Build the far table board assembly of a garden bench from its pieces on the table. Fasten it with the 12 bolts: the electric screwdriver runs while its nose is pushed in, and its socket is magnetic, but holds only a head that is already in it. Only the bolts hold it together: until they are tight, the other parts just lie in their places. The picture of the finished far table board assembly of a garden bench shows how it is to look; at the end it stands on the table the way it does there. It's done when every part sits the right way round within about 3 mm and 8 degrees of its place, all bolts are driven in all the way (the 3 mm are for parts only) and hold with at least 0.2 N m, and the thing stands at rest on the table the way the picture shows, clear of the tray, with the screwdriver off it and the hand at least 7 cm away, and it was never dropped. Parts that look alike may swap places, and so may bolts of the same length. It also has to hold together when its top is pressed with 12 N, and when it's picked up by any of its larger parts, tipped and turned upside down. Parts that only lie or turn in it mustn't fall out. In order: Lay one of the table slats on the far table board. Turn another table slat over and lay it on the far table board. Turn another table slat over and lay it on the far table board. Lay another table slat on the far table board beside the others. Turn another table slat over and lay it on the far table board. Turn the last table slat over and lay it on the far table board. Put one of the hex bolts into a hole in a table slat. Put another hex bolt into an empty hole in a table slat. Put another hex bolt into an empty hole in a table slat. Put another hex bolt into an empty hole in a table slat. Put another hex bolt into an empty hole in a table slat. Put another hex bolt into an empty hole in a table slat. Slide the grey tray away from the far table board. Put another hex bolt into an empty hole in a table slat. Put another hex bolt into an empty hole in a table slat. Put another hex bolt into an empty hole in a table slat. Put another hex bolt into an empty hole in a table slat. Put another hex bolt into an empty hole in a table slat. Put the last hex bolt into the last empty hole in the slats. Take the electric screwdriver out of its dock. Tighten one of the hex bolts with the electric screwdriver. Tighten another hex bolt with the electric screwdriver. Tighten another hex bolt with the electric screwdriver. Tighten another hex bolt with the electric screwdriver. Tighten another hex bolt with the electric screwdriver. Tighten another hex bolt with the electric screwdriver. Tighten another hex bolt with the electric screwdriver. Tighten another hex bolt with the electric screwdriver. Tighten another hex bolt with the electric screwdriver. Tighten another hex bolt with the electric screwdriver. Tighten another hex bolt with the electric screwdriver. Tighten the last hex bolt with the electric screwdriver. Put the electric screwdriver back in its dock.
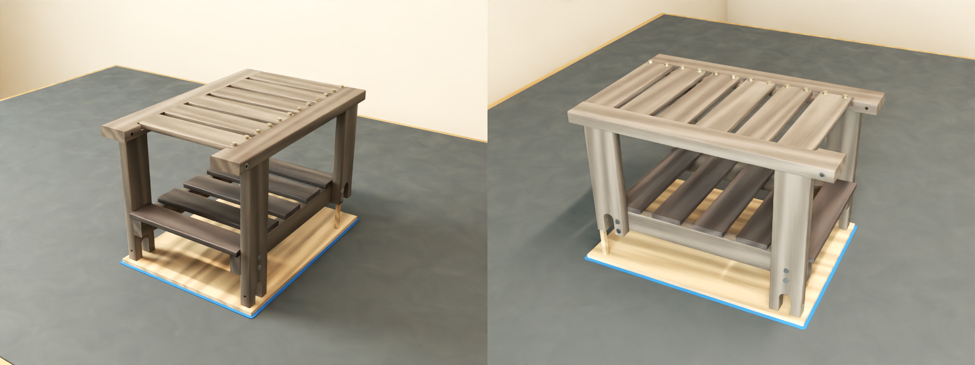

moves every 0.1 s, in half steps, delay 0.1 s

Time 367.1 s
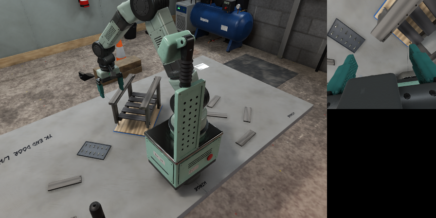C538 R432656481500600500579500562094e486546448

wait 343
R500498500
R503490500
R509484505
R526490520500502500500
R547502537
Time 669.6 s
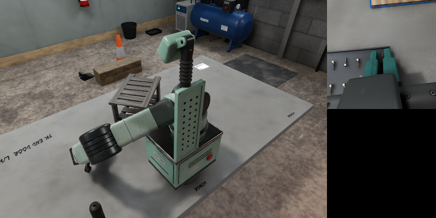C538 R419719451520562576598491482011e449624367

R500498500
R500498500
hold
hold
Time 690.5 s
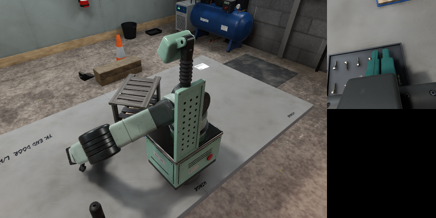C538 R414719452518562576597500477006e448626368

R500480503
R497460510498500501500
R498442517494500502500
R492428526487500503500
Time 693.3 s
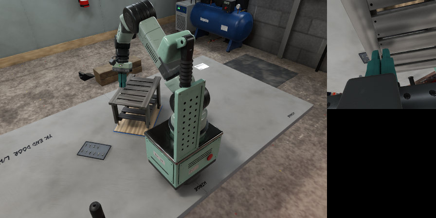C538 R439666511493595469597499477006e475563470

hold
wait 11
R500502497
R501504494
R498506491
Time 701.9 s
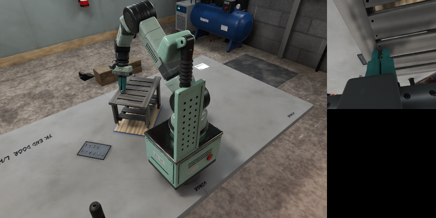C538 R439669508493595469597499477006e475563471

hold
hold
R500500500500498500515
R500500500500498500505
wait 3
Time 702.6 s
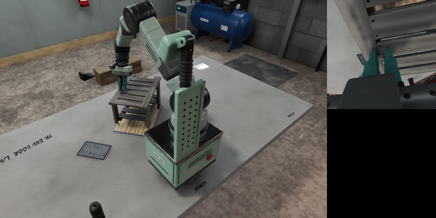C538 R439669508493595469597499478011e475563471

R499488498
R499472498
R489464486
R477466467502500499500
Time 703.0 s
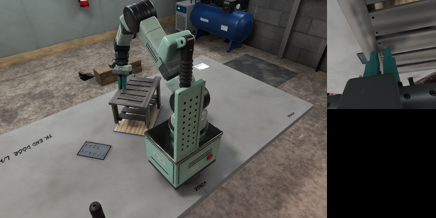C538 R439667508493595469597499478011e475562470

R463476443509500498500
R454486427516500498500
R446496418524498494500
R444504414529498492500
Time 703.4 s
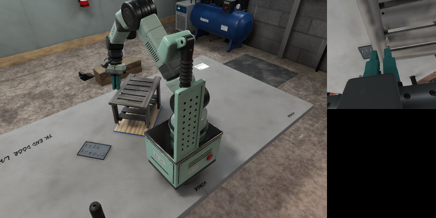C538 R432662497494597475597500477011e475556460

R441512411532496493500
R446520418534498494500
R450528422534498494500
R454538427535498493500
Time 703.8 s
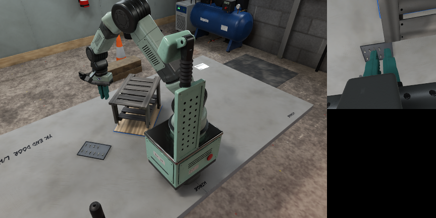C538 R420664480500600497598500479011e470553443

R456550430534498491500
R456562433535498493500
R461572439534498494500
R468576449534498494500
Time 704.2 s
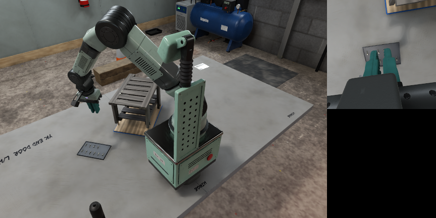C538 R411674465505598521598499481011e459560423

R474586460535496493500
R478594472534496494500
R484596482532498496500
R489594489528498496500
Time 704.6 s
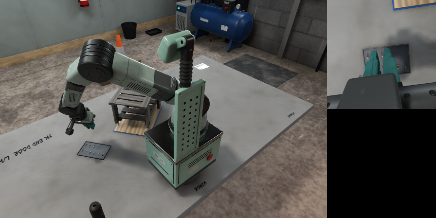C538 R405692456509589544598499482011e447578401

R492582493519498498500
R496570498512498499500
R497556502
R498548504
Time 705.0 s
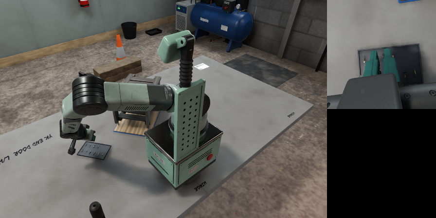C538 R403709455510582557599500483011e441599390

R500528503500500500500
hold
hold
hold
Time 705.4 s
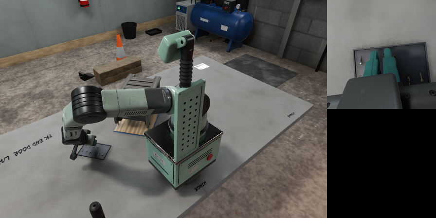C538 R403715455510581558599500484011e439605389

hold
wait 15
R500504500509500498500
R499510498523500497500
R499514496532500496500
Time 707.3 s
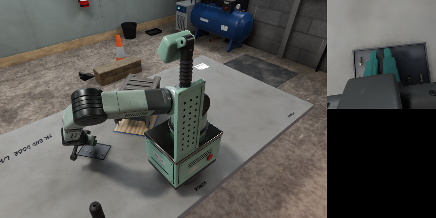C538 R403716455511579561599499483011e439606388

R499512496536500495500
R499512498529498495500
R499510498516498498500
R500508500
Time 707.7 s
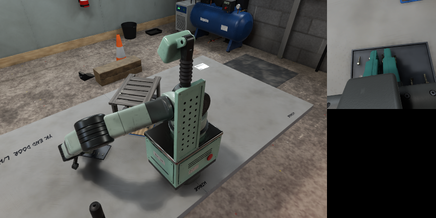C538 R403719455512563576599500484011e442622377

hold
R500502500500500500489
hold
hold
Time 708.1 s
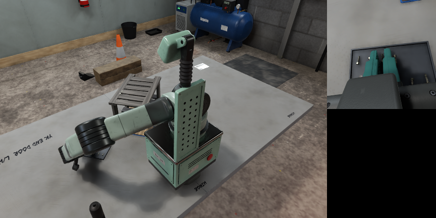C538 R403719455513562577599500484011e443625376

hold
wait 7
Re505512491
hold
hold
